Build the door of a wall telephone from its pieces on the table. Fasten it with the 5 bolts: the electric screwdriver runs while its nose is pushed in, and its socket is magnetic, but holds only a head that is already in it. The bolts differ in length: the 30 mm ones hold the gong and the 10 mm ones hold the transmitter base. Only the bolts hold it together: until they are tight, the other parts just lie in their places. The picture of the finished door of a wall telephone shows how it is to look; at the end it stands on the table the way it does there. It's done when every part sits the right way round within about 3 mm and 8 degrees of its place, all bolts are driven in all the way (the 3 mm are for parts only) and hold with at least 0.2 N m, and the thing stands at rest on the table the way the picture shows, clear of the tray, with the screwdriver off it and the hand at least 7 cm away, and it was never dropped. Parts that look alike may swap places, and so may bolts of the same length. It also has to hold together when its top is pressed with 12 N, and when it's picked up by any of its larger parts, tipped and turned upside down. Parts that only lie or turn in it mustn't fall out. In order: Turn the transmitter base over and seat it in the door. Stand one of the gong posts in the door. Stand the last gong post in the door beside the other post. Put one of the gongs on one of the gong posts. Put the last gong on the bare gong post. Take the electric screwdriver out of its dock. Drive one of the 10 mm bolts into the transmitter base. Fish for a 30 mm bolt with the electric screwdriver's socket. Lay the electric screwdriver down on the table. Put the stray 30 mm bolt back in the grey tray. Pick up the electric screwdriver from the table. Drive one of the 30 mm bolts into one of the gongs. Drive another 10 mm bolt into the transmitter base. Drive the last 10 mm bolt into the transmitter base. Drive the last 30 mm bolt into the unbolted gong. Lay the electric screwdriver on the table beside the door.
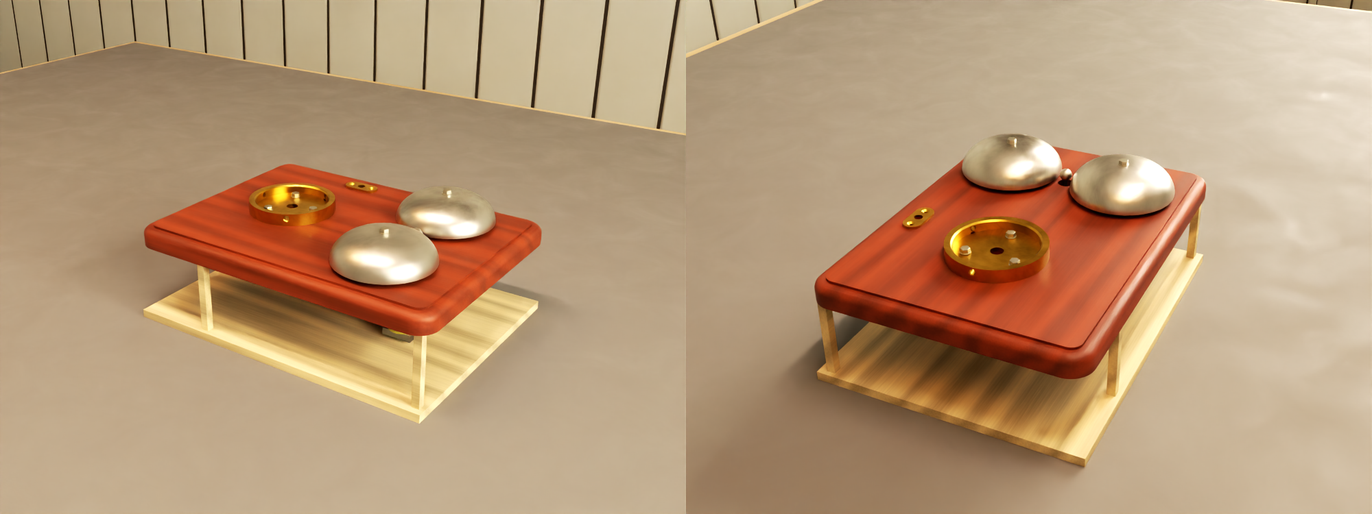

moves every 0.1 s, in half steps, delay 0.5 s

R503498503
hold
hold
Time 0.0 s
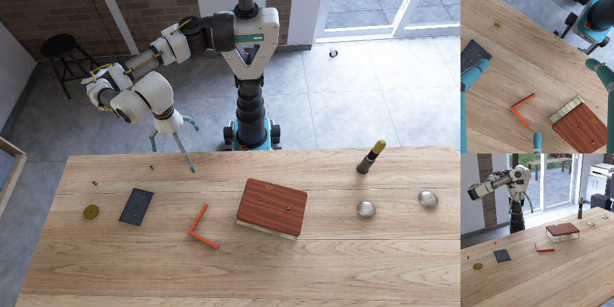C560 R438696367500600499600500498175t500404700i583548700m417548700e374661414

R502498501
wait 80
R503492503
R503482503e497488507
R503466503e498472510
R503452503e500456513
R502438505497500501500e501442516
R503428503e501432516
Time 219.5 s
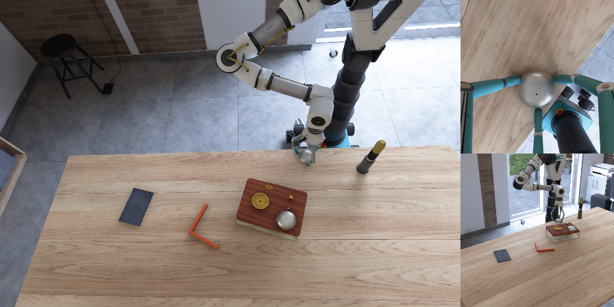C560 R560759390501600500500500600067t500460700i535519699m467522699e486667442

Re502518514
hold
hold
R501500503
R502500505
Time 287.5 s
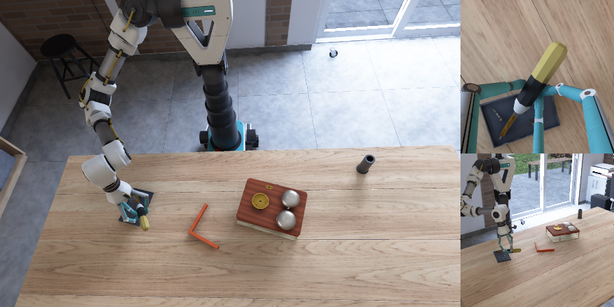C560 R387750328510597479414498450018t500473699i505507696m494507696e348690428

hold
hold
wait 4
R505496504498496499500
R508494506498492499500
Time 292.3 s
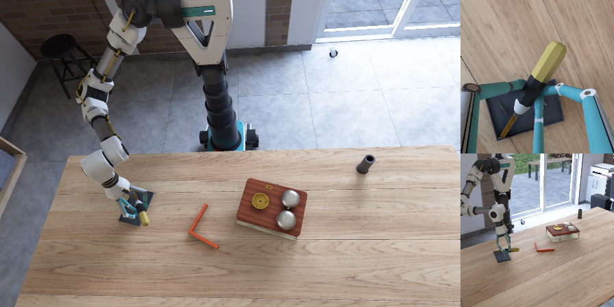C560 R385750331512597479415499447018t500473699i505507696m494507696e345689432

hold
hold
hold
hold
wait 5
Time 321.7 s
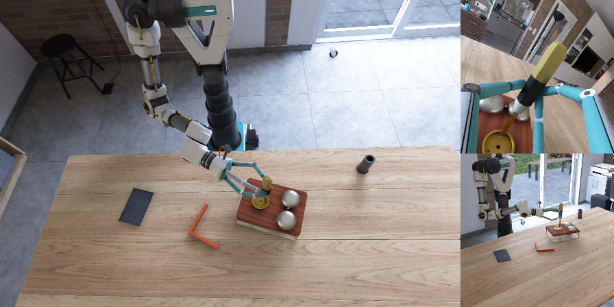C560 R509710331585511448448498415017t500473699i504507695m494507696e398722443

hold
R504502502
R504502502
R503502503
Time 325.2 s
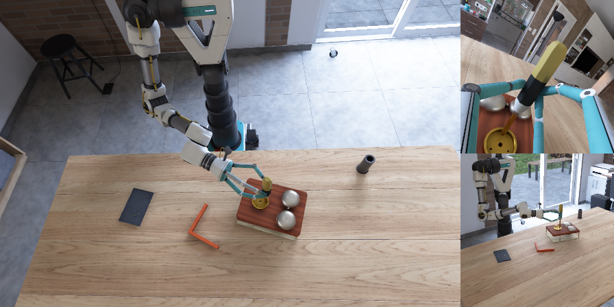C560 R509712331585510448448498415017t500473699i505507695m494507696e397722443

hold
hold
hold
R502508501
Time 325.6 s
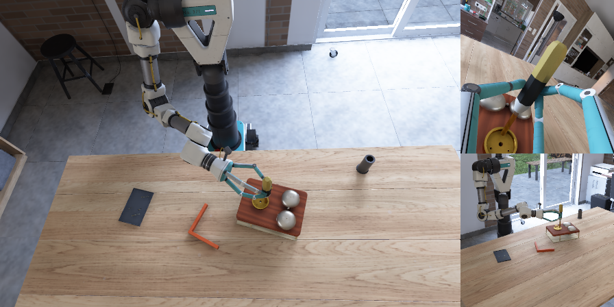C560 R509713331585510448448498415017t500473699i505507695m495507696e397722443

hold
hold
hold
R501508503
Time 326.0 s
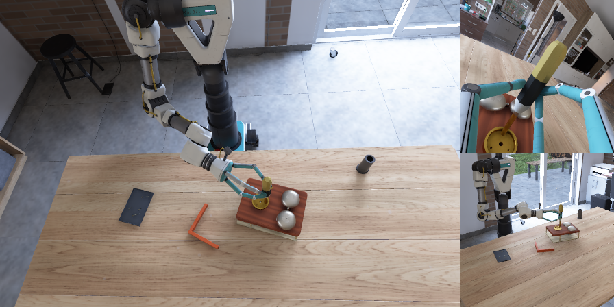C560 R509713331585510448448498415017t500473699i505507695m495507696e397722443

hold
hold
hold
hold
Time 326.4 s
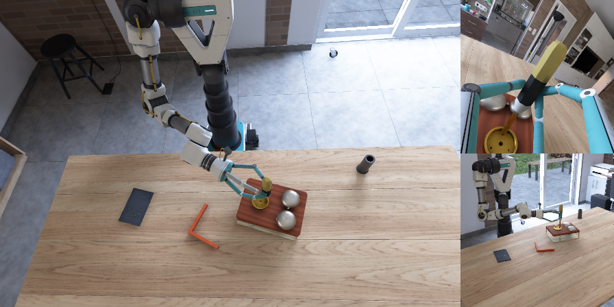C560 R509713331585510448448498415017t500473699i505507695m495507696e397722443

R502508501
hold
hold
hold
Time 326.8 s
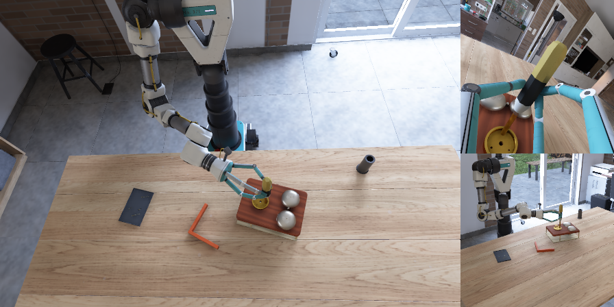C560 R509713331585510448448498415017t500473699i505507695m495507696e397722443

R501508503
hold
hold
Rm506476493
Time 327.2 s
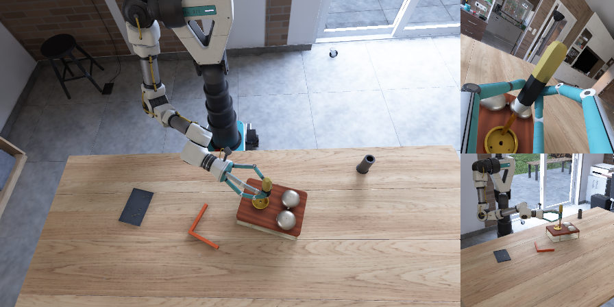C560 R509713331585510448448498415017t500473699i505507695m495507696e397722443

Rt500538486i491472490m507473491
hold
Ri492473491
hold
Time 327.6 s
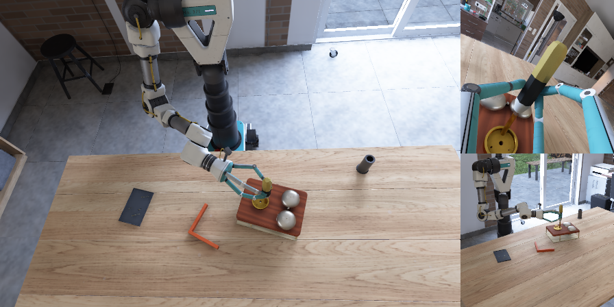C560 R509713331585510448448498415017t500473699i505507695m495507696e397722443

hold
hold
hold
Ri492473490e509504509
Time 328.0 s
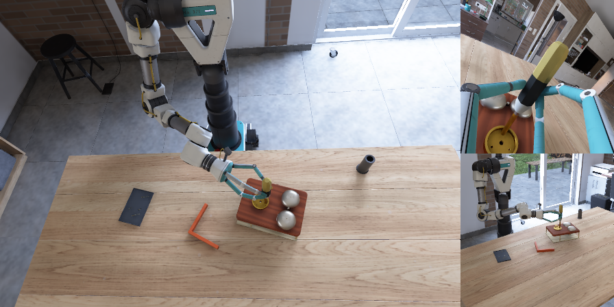C560 R509714331585510448448498414018t500474698i505508696m495508696e397722443

hold
hold
hold
R502502501
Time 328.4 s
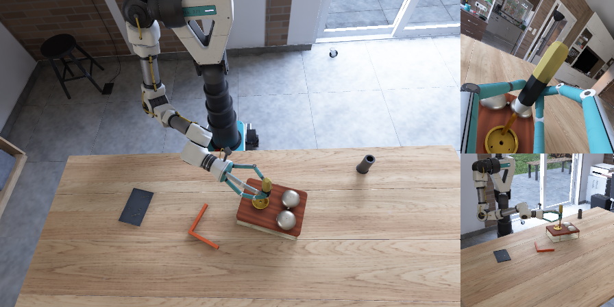C560 R509714331585510448448498415018t500474698i505508696m495508696e397722443

R502498501t500538486
R502492501
R501484503
R501476503
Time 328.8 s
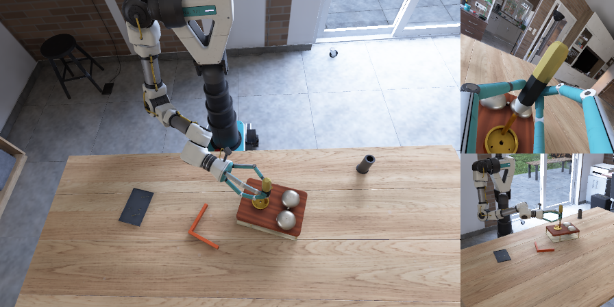C560 R509714331585510448448498415018t500473698i505508696m495508696e399723444

R501472503
R503468503i493474491
R503478503
hold
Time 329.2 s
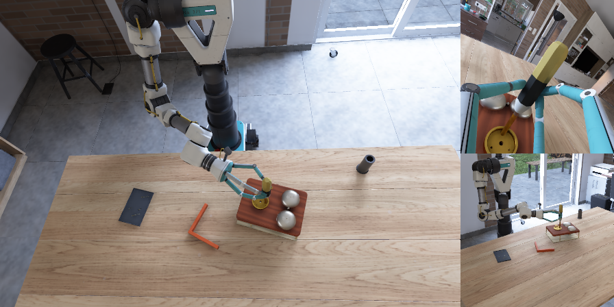C560 R509713331585511448448498415018t500473698i505508696m495508696e399723444

hold
hold
hold
hold
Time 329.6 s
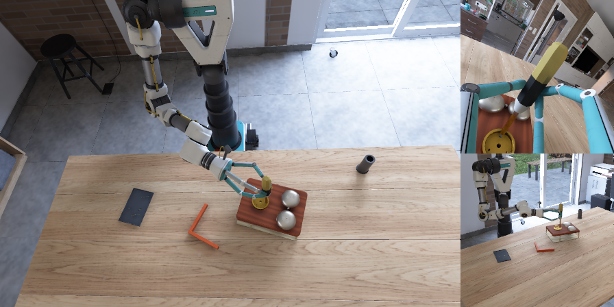C560 R509711331585511448448498415018t500473698i504508695m494507696e400723444

hold
Rm508475491
hold
hold
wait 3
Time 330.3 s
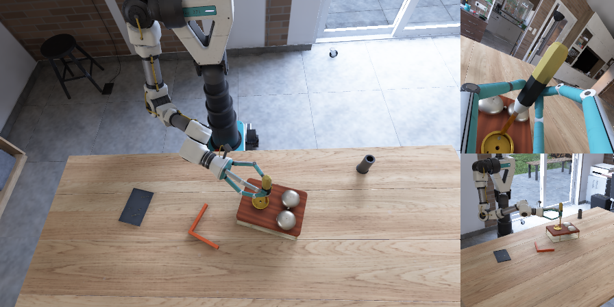C560 R509709331585511448448498415018t500473698i504508695m494507696e400723444

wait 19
Rt500538487
hold
hold
Rt500539486i494475492
hold
hold
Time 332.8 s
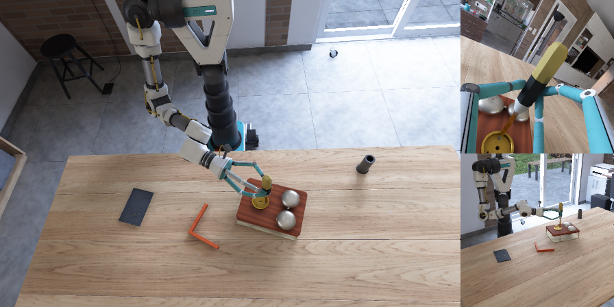C560 R509709331585511448448498415018t500473698i504508695m494507696e400723444

R501496503
R492494503503500499500
R482492505507500499500
R462490507513500500500
R441486508520500500500
R414484511528502502500
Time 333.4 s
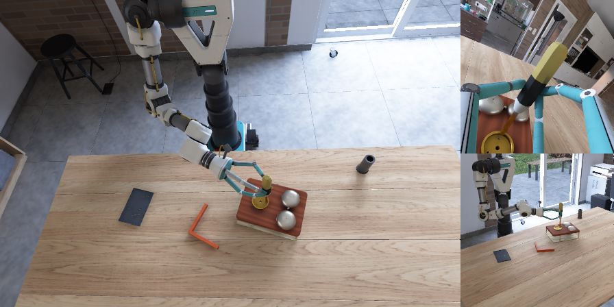C560 R509709331585511448448498415017t500473698i504507695m494507696e400723444

R393484513535502501500
R377486514539504500500
R367486516541506501500
R365490515541508501500
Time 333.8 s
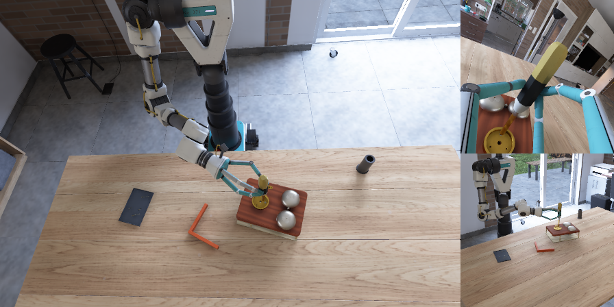C560 R505708332585513449448502415017t500473698i504507695m494507696e398723444

R363492516541510501500
R365498515541512501500
R365500515539516502500
R367504516539518502500
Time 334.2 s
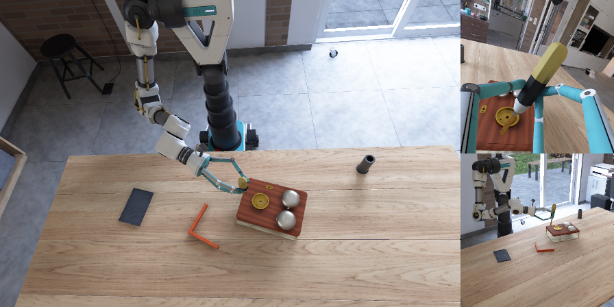C560 R488707334584523451446518417017t500473698i504507695m494507696e388721446

R367508516537522501500
R367512516536526503500
R369514517534530502500
R371516518534532502500
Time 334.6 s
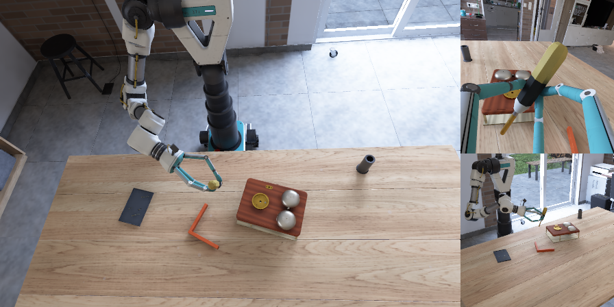C560 R465707336581535452442536427017t500473698i504507695m494507696e374717448

R373520519532536502500
R375524518530538501500
R380524518529540500500
R385526516527542499500
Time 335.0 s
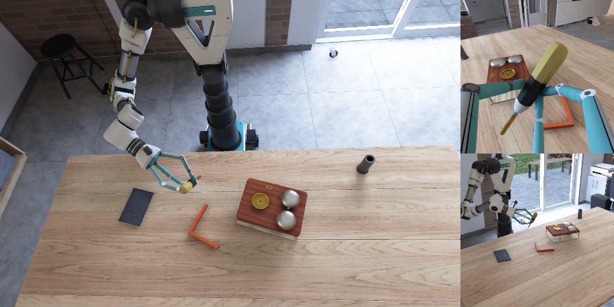C560 R442710339574546451433549444017t500473698i504507695m494507696e361712454

R390528515524544500500
R396532516522546499500
R400532516521546498500
R405534516519546498500
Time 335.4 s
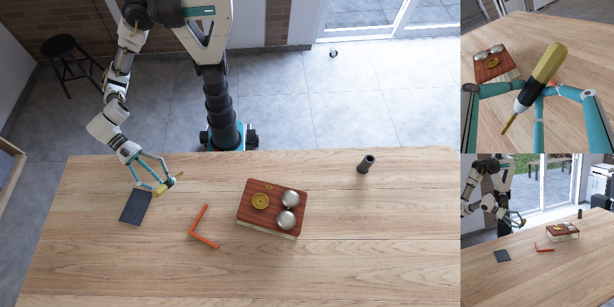C560 R420714341564555446424557468017t500473698i504507695m494507696e353708462

R407534515517548497500m509475491
R413536513516548499500
R417536513514548498500
R420538512512548497500
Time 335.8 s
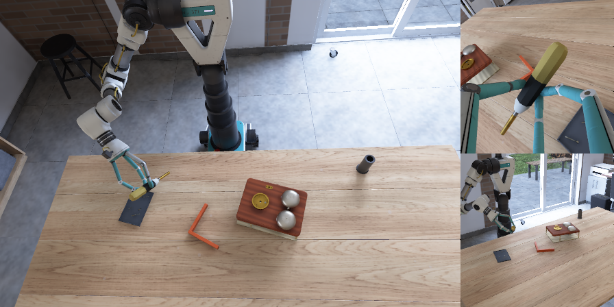C560 R401720343550562440420560496017t500473698i504507695m494507696e351706471

R420538512512550497500
R423540513511550496500
R426542512511550496500
R429544511509550495500
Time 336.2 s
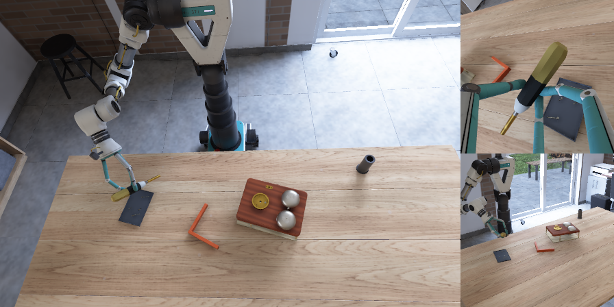C560 R385726345535568435424561523017t500473698i504507695m494507696e354709478

R430546510508550497500i495475493e572536498
R434546509506548496500e601548482
R440546510506546496500e623552466
R448542507505542498500i494475492m508475491e624546455
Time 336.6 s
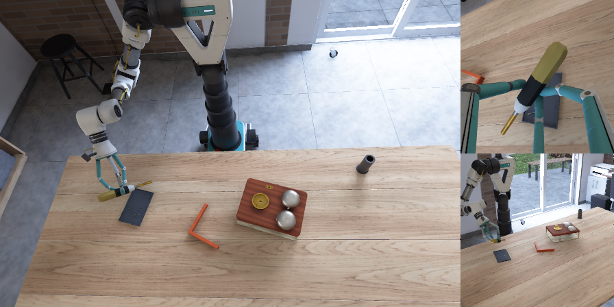C560 R371734346518571432435561546017t500473698i504507695m494507696e361713481

R457534507505536498500e609534453
R469526506503528499500
R478516505503520499500
hold
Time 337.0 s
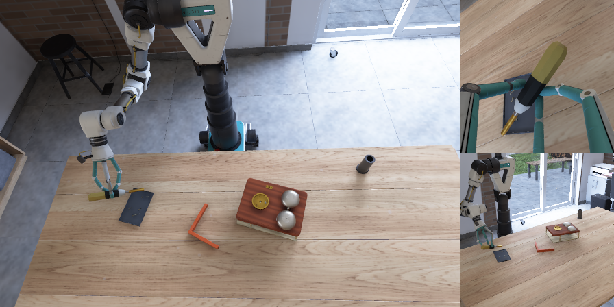C560 R359741347504574433450560563017t500473698i504507695m494507696e372719481

R495502502
R499498502
hold
hold
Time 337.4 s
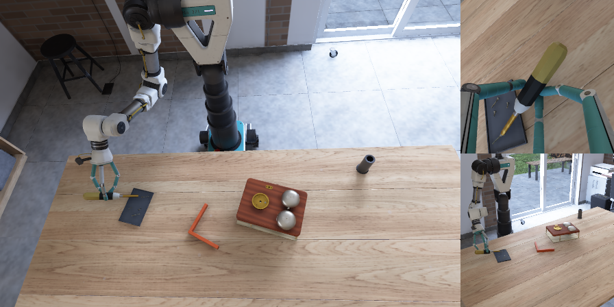C560 R351748348491576435466559573017t500473698i504507695m494507696e391725474

hold
hold
hold
hold
